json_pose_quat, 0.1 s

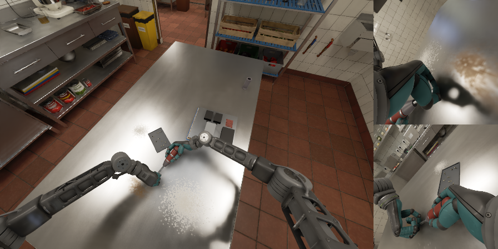R 426 94 808, -75 59 -30, 67 65 -37, 27, tips 14 26 124, 23 67 125, 6 68 125, -11 43 56. L 336 165 760, 25 -24 -94, 66 75 -2, 0, tips 19 -39 107, 20 -50 106, 6 -44 66, -10 -42 58. Base. Head 1 58. Camera 228 1 1478, 52 1 -85, 1 -100 0
{"right": {"position": [0.426, 0.094, 0.808], "rotation": [0.585, -0.410, -0.695, -0.081], "gripper": 0.027, "thumb": [0.014, 0.026, 0.124], "index": [0.023, 0.067, 0.125], "middle": [0.006, 0.068, 0.125], "ring": [-0.011, 0.043, 0.056]}, "left": {"position": [0.336, 0.165, 0.760], "rotation": [0.160, 0.343, 0.923, -0.070], "gripper": 0.000, "thumb": [0.019, -0.039, 0.107], "index": [0.020, -0.050, 0.106], "middle": [0.006, -0.044, 0.066], "ring": [-0.010, -0.042, 0.058]}, "base": [0.000, 0.000, 0.000], "head": [0.012, 1.020]}

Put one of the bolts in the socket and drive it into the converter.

{"right": {"position": [0.424, 0.095, 0.808], "rotation": [0.588, -0.408, -0.694, -0.079], "gripper": 0.012, "thumb": [0.019, 0.056, 0.113], "index": [0.022, 0.050, 0.119], "middle": [0.006, 0.053, 0.120]}, "left": {"position": [0.339, 0.163, 0.760], "rotation": [0.161, 0.343, 0.923, -0.070], "thumb": [0.018, -0.043, 0.105], "index": [0.020, -0.048, 0.105], "middle": [0.006, -0.044, 0.067], "ring": [-0.010, -0.041, 0.059]}, "head": [0.013, 1.020]}
